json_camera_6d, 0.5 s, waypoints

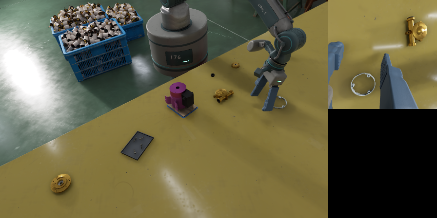R 364 -58 1020, -19 66 73, -21 -75 62, 78. Base. Camera 781, -13 -70 -71
{"arm": {"position": [0.364, -0.058, 1.020], "rotation": [-0.960, 0.035, -0.279, -0.209, -0.752, 0.625], "gripper": 0.078}, "base": [0.000, 0.000, 0.000]}

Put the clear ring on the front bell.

{"arm": {"position": [0.370, -0.061, 1.019], "rotation": [-0.825, -0.243, -0.510, -0.164, -0.761, 0.628], "gripper": 0.078}, "base": [0.000, 0.000, 0.000]}
